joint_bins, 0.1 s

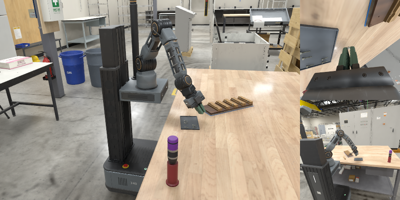R joints 47 34 114 73 23 -63, 449 -309 56, 55 -3 -83, 65 64 41, 6. Torso joints 432. Base. Camera 471 -1516 616, -23 89 -38, 97 24 -3

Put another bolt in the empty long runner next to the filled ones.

122 128 126 110 125 168 0 128 128 128 128
